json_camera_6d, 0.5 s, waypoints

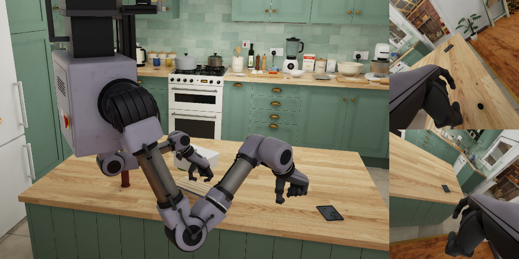R 286 222 1152, -1 94 33, 73 -22 64, 17, tips 15 24 108, 23 69 110, 5 44 74, -11 40 66, -27 37 59. L 26 233 1662, -2 94 33, -100 -1 -1, 16, tips 15 -25 108, 23 -68 109, 5 -43 74, -11 -40 66, -27 -37 59. Base. Camera 901, 1 -94 -33
{"right": {"position": [0.286, 0.222, 1.152], "rotation": [-0.679, -0.251, 0.690, 0.734, -0.217, 0.643], "gripper": 0.017, "thumb": [0.015, 0.024, 0.108], "index": [0.023, 0.069, 0.110], "middle": [0.005, 0.044, 0.074], "ring": [-0.011, 0.040, 0.066], "little": [-0.027, 0.037, 0.059]}, "left": {"position": [0.026, 0.233, 1.662], "rotation": [0.004, 0.329, -0.944, -1.000, -0.013, -0.009], "gripper": 0.016, "thumb": [0.015, -0.025, 0.108], "index": [0.023, -0.068, 0.109], "middle": [0.005, -0.043, 0.074], "ring": [-0.011, -0.040, 0.066], "little": [-0.027, -0.037, 0.059]}, "base": [0.000, 0.000, 0.000]}

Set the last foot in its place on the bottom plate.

{"right": {"position": [0.286, 0.222, 1.152], "rotation": [-0.679, -0.251, 0.690, 0.734, -0.217, 0.643], "gripper": 0.017, "thumb": [0.015, 0.024, 0.108], "index": [0.023, 0.068, 0.110], "middle": [0.005, 0.044, 0.074], "ring": [-0.011, 0.040, 0.065], "little": [-0.027, 0.037, 0.059]}, "left": {"position": [0.023, 0.342, 1.684], "rotation": [-0.037, 0.323, -0.946, -0.999, -0.024, 0.031], "gripper": 0.016, "thumb": [0.015, -0.025, 0.108], "index": [0.023, -0.068, 0.109], "middle": [0.005, -0.043, 0.074], "ring": [-0.011, -0.040, 0.066], "little": [-0.027, -0.037, 0.059]}, "base": [0.000, 0.000, 0.000]}
